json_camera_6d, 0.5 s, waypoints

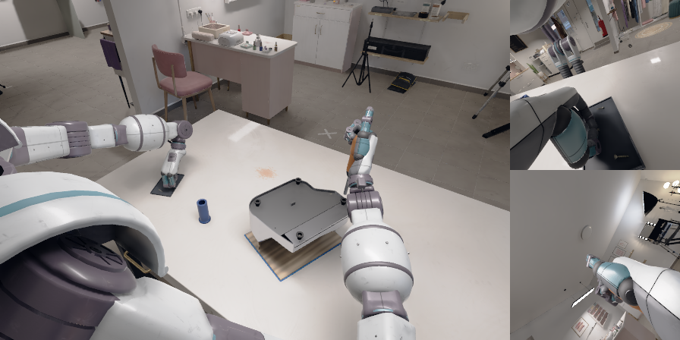R 247 -132 873, -60 -69 40, 79 -59 15, 0, tips 84 117 98, 32 54 89, 7 55 87. L -372 67 1329, -6 79 61, 11 -60 79, 0, tips 24 -49 133, 28 -64 135, 8 -54 83. Base. Camera 884, -1 -78 -63
{"right": {"position": [0.247, -0.132, 0.873], "rotation": [-0.131, -0.406, -0.904, 0.790, -0.594, 0.152], "gripper": 0.000, "thumb": [0.084, 0.117, 0.098], "index": [0.032, 0.054, 0.089], "middle": [0.007, 0.055, 0.087]}, "left": {"position": [-0.372, 0.067, 1.329], "rotation": [-0.992, -0.116, 0.048, 0.109, -0.604, 0.789], "gripper": 0.000, "thumb": [0.024, -0.049, 0.133], "index": [0.028, -0.064, 0.135], "middle": [0.008, -0.054, 0.083]}, "base": [0.000, 0.000, 0.000]}

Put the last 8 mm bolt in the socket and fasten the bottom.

{"right": {"position": [0.246, -0.132, 0.873], "rotation": [-0.138, -0.411, -0.901, 0.786, -0.599, 0.153], "gripper": 0.000, "thumb": [0.083, 0.118, 0.099], "index": [0.032, 0.054, 0.084], "middle": [0.007, 0.058, 0.082]}, "left": {"position": [-0.372, 0.064, 1.326], "rotation": [-0.991, -0.121, 0.056, 0.118, -0.603, 0.789], "gripper": 0.000, "thumb": [0.024, -0.052, 0.131], "index": [0.028, -0.062, 0.134], "middle": [0.008, -0.054, 0.083]}, "base": [0.000, 0.000, 0.000]}
